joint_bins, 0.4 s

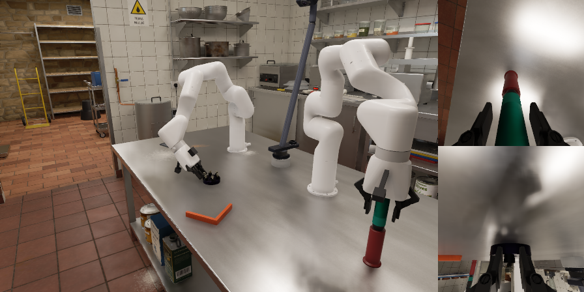R joints 2 32 17 115 38 57 43, 455 -66 35, -42 54 -73, -79 -61 0, 26. L joints 8 1 -66 126 1 54 -39, 300 712 174, 0 -1 -100, 34 -94 0, 56. Camera 1022 1076 584, -48 -82 -31, -86 51 -2

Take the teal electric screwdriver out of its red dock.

128 128 128 128 128 128 128 73 128 130 128 128 130 127 126 162
